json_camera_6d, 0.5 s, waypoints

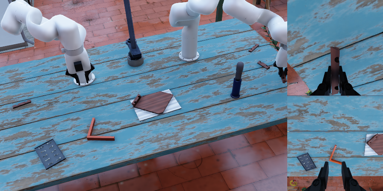R -281 -78 1398, 8 74 67, 96 -23 15, 31. L 728 -124 1591, 8 74 67, -99 -3 14, 15. Camera 1113, -7 -74 -67
{"right": {"position": [-0.281, -0.078, 1.398], "rotation": [-0.264, -0.629, 0.731, 0.961, -0.232, 0.148], "gripper": 0.031}, "left": {"position": [0.728, -0.124, 1.591], "rotation": [-0.125, 0.672, -0.730, -0.989, -0.027, 0.145], "gripper": 0.015}}

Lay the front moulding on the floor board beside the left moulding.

{"right": {"position": [-0.281, -0.078, 1.398], "rotation": [-0.264, -0.628, 0.732, 0.961, -0.232, 0.148], "gripper": 0.031}, "left": {"position": [0.626, -0.180, 1.535], "rotation": [-0.645, 0.548, -0.533, -0.761, -0.391, 0.518], "gripper": 0.000}}
